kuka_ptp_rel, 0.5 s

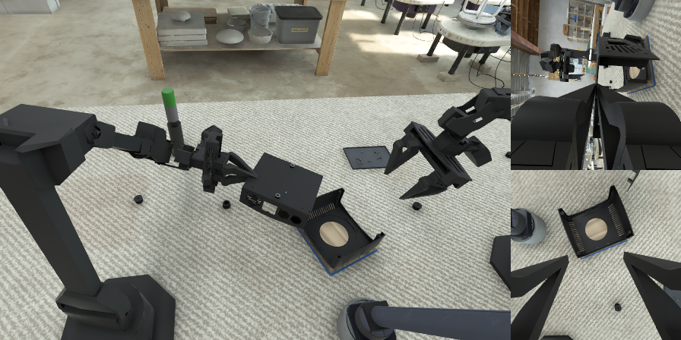R joints 62 -5 105 12 61 -33, 215 -104 194, 0 38 -93, 100 1 0, 66. L joints 17 9 129 84 88 -44, 284 190 173, -34 -94 -10, -3 12 -99, 1. Camera -121 261 625, 67 -13 -73, -14 -99 5

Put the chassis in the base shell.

L: PTP_REL {A1 12.77, A2 13.35, A3 -21.26, A4 -4.13, A5 5.34, A6 8.62}
L: GRIP(0.0)
